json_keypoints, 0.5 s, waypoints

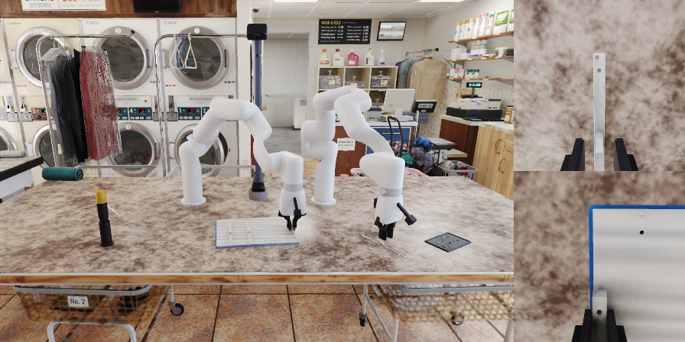R 418 134 40, 0 0 -100, 11 -99 0, 10. L 539 472 61, 1 0 -100, 51 -86 0, 26. Camera 1715 -6 627, -96 0 -27, 0 100 0
{"right": {"points": [418.2, 134.4, 160.2, 416.1, 149.1, 40.1, 419.4, 119.1, 40.2]}, "left": {"points": [538.1, 471.6, 180.9, 550.6, 451.9, 61.0, 527.0, 491.2, 60.9]}}

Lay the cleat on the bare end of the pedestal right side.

{"right": {"points": [417.2, 134.0, 153.1, 414.6, 156.1, 33.1, 419.4, 112.0, 33.1]}}
